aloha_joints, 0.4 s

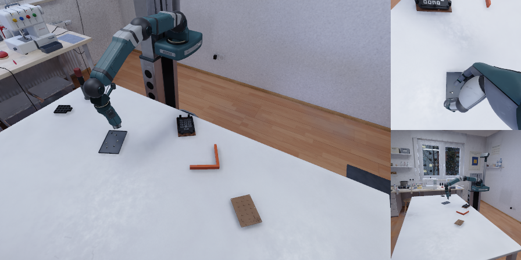R joints 85 73 42 71 -71, 89 -626 82, -59 21 -78, 77 -13 -62, 27, tips 15 18 124, 15 76 125, 6 44 74. Torso joints 641. Base. Camera 799 -1069 780, -34 61 -71, 86 50 2
[1.481, 1.274, 0.728, 1.234, -1.248, 0.28, 0.015, 0.018, 0.124, 0.015, 0.076, 0.125, 0.006, 0.044, 0.074, 0.641, 0.000, 0.000, 0.000]

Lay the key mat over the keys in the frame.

[1.556, 1.265, 0.741, 1.158, -1.035, 0.29, 0.014, 0.017, 0.124, 0.016, 0.077, 0.125, 0.006, 0.043, 0.074, 0.641, 0.000, 0.000, 0.000]
